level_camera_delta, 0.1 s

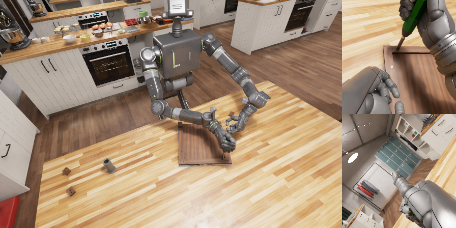R 280 644 451, 88 -1 -47, -47 -5 -88, 0, tips 66 95 80, 22 42 73, 5 41 73, -11 38 71, -29 43 74. L 268 744 643, -72 62 30, -1 -45 89, 0, tips 18 -36 105, 19 -59 106, 7 -43 72, -10 -40 65, -21 -39 58. Base. Camera 850, -5 69 72, 100 7 0

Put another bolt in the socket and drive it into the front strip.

R500504501500500500500t498501500i500501496m500502497r500501497l500500499 L531504533504485492500t501497498i501503499m500500497r500500497l500500498 B500500500
